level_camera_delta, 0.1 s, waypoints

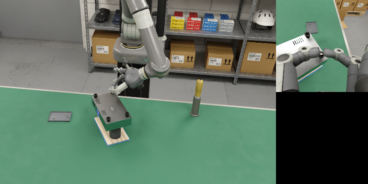R -106 848 1289, -83 53 16, 18 -2 98, 5, tips 0 -16 157, 30 118 162, 0 12 158, -30 119 162. Base. Camera 1031, 2 56 83, 100 -3 0

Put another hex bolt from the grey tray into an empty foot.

R496491500499500501495t500503499i500496504m500495497r500496504 B500500500
